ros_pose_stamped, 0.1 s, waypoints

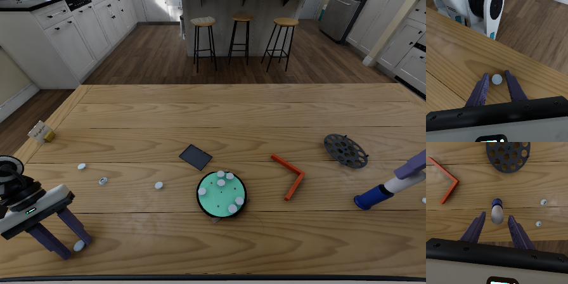R 338 -496 193, 0 0 -100, -16 -99 0, 58. L 215 376 18, -44 -37 -82, -64 76 0, 42. Base. Head 0 50. Camera 147 0 546, 64 0 -77, 0 -100 0
right_pose: {position: {x: 0.3381, y: -0.4960, z: 0.1926}, orientation: {x: 0.997, y: -0.082, z: 0.002, w: 0.001}}
right_gripper: {position: 0.0583}
left_pose: {position: {x: 0.2154, y: 0.3760, z: 0.0183}, orientation: {x: 0.326, y: -0.895, z: 0.106, w: 0.284}}
left_gripper: {position: 0.0420}
base: {forward: 0.0000, left: 0.0000, turn_left: 0.000}
head: {pan: -0.001, tilt: 0.873}

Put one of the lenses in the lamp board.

right_pose: {position: {x: 0.3382, y: -0.4960, z: 0.2286}, orientation: {x: 0.997, y: -0.080, z: -0.001, w: 0.001}}
left_pose: {position: {x: 0.2153, y: 0.3760, z: 0.0183}, orientation: {x: 0.326, y: -0.896, z: 0.105, w: 0.282}}
left_gripper: {position: 0.0390}
base: {forward: 0.0002, left: 0.0000, turn_left: -0.001}
